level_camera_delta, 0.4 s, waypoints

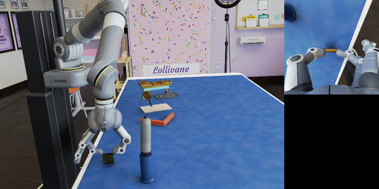R -150 453 826, -5 100 -1, -100 -5 -5, 30, tips 0 -29 158, 30 99 174, 0 24 160, -30 101 174. Base. Camera 504, -2 28 96, 100 6 0

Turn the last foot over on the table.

R497502537501500500486t500504499i500500500m500494498r500500500 B500500500
